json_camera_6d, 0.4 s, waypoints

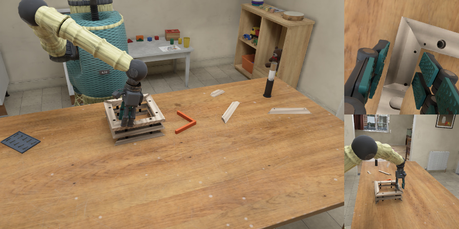R -200 22 1255, -25 86 45, -33 -51 79, 43. Base. Camera 816, 1 -84 -54
{"arm": {"position": [-0.200, 0.022, 1.255], "rotation": [-0.911, -0.055, -0.410, -0.326, -0.514, 0.794], "gripper": 0.043}, "base": [0.000, 0.000, 0.000]}

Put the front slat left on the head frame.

{"arm": {"position": [-0.197, 0.032, 1.263], "rotation": [-0.942, 0.166, -0.290, -0.334, -0.513, 0.791], "gripper": 0.043}, "base": [0.000, 0.000, 0.000]}
